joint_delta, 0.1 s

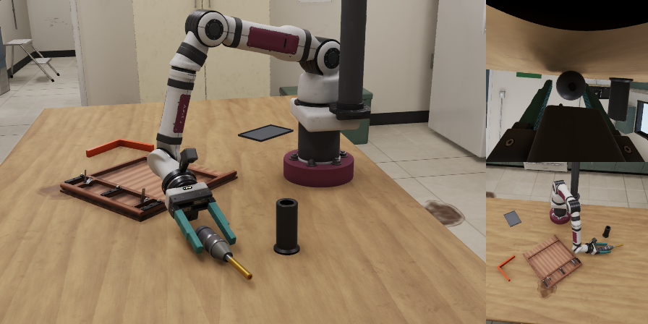R joints -22 68 95 62 83 -6, 290 363 788, -32 88 -36, -94 -35 0, 54. Camera 360 1285 1254, -13 -94 -33, -99 14 -2

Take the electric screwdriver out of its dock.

R491461525505483523500
